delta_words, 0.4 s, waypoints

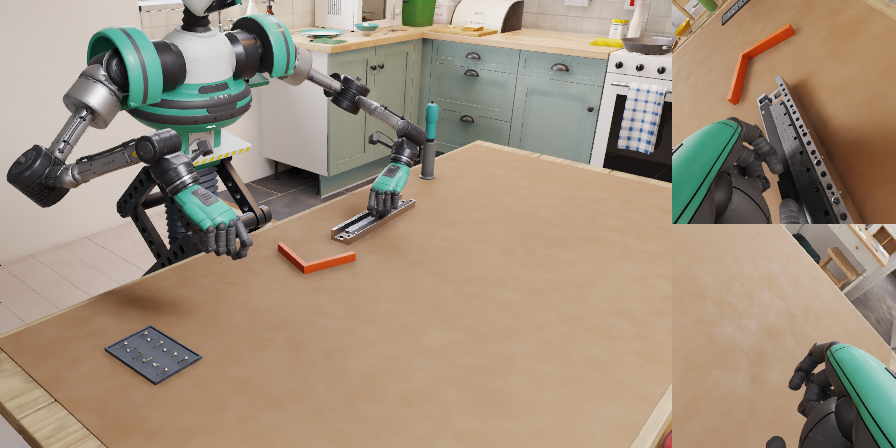R -200 515 1003, 0 100 -1, 89 0 -45, 29, tips 16 16 107, 16 77 108, 6 44 74, -10 40 66, -21 39 59. L 123 635 1479, 0 100 -1, 58 1 81, 14, tips 17 -27 106, 17 -67 108, 7 -44 74, -10 -40 66, -21 -39 59. Base. Camera 658, 0 41 91, 100 -1 0

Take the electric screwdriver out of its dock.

R right 0 open 1t499500500i500500500m500500500r500500500l500500500 L right 23 up 59 near 22 tipaway 0 open 1t500500500i500500500m500500500r500500500l500500500 B500500500
